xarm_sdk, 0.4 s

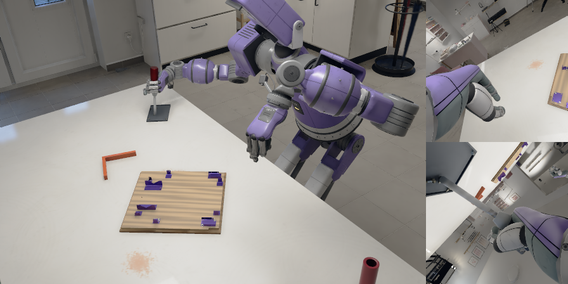R 423 -578 150, 97 -24 7, 25 97 -5, 0, tips 35 64 102, 20 40 65, 5 39 65, -10 38 58. L 471 331 319, 0 0 -100, -97 -25 0, 5, tips 15 -32 124, 15 -62 125, 7 -44 74, -10 -41 66. Base. Camera 1051 1084 983, -43 -72 -55, -84 54 -6
right.set_servo_cartesian([423.4, -577.5, 149.7, -37.8, 85.0, -51.9])
right.set_gripper_position(0)
right.move_thumb(34.9, 64.3, 102.1)
right.move_index(19.9, 40.1, 65.0)
right.move_middle(5.0, 39.5, 64.7)
right.move_ring(-9.7, 37.6, 58.3)
left.set_servo_cartesian([470.6, 330.9, 319.0, 180.0, 0.0, -75.3])
left.set_gripper_position(48)
left.move_thumb(15.0, -32.3, 124.2)
left.move_index(15.4, -61.6, 125.1)
left.move_middle(6.7, -43.8, 74.0)
left.move_ring(-9.8, -40.5, 66.2)
base.move(0.0, 0.0, 0.0)

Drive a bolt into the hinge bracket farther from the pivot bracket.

right.set_servo_cartesian([429.5, -557.6, 147.3, -38.0, 85.2, -49.6])
right.move_thumb(34.5, 64.5, 102.0)
right.move_index(20.8, 46.6, 58.8)
right.move_middle(6.0, 47.5, 58.7)
right.move_ring(-10.5, 44.4, 53.3)
left.set_servo_cartesian([470.8, 330.6, 319.1, 180.0, 0.0, -75.3])
left.move_thumb(15.2, -31.6, 124.1)
left.move_middle(6.7, -43.7, 74.0)
left.move_ring(-9.8, -40.6, 65.7)
base.move(-0.1, 0.1, 0.0)
